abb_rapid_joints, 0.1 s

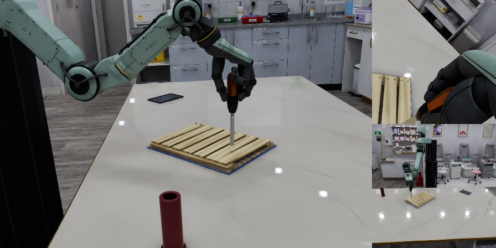R joints -45 37 90 17 -95 -23, 502 522 193, 0 -1 -100, 27 96 -1, 19, tips 20 37 148, 31 73 149, 7 77 149, -14 51 67. Torso joints 593. Base. Camera 1287 -96 445, -82 48 -32, 52 85 -5
MoveAbsJ [-44.5,37.4,90.0,17.1,-94.5,-23.4], vmax, fine, tool0;
g_MoveTo 18.8;
Set_thumb [20.0,36.7,148.1];
Set_index [30.7,72.8,149.2];
Set_middle [7.4,76.5,149.1];
Set_ring [-14.1,51.5,67.4];
Set_torso [592.9];
Set_base [0.0,0.0,0.0];

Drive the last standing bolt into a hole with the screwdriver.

MoveAbsJ [-44.7,36.2,90.4,17.0,-93.7,-23.5], vmax, fine, tool0;
g_MoveTo 4.1;
Set_thumb [22.4,74.7,132.2];
Set_index [28.2,56.5,143.2];
Set_middle [7.2,54.7,138.8];
Set_base [0.2,0.0,0.0];
